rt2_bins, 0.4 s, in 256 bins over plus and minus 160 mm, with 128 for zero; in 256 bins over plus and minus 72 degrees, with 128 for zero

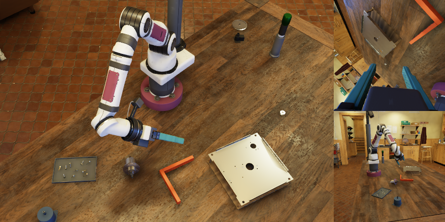R 270 -212 953, 41 69 -60, -79 -6 -61, 56. Camera 673 -657 1880, -42 44 -79, 70 71 2

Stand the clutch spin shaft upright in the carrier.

0 100 114 100 156 137 80 76
